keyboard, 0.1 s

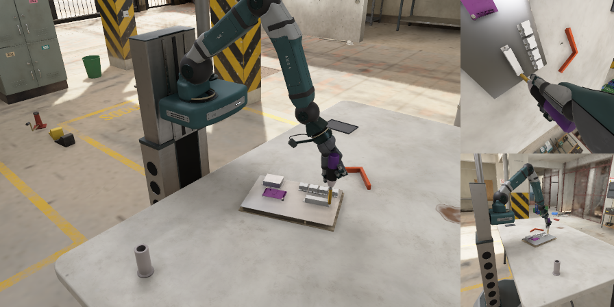R 320 663 1021, 25 53 -81, 53 63 57, 0, tips 73 92 79, 22 52 86, 5 44 73. Base. Camera 815, -2 48 88, 100 4 0

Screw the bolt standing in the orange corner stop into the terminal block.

> a1 f1
